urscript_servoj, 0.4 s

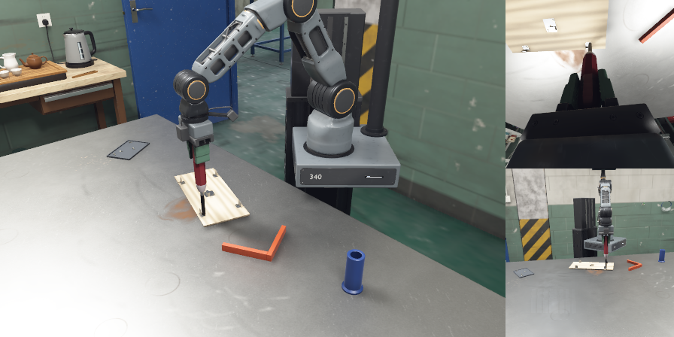R joints 59 22 105 0 55 -2, 288 -371 962, -2 3 -100, 83 55 0, 28. Torso joints 480. Base. Camera 1337 -185 1477, -88 -4 -47, -3 100 -2
servoj([1.0217, 0.3797, 1.8305, 0.0039, 0.9611, -0.0376])
rq_move(178)
set_torso([0.480])
set_base([0.000, 0.000, 0.0000])

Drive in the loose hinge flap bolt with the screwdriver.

servoj([1.0193, 0.3730, 1.8339, -0.0034, 0.9625, -0.0302])
rq_move(255)
set_base([0.000, 0.000, -0.0004])
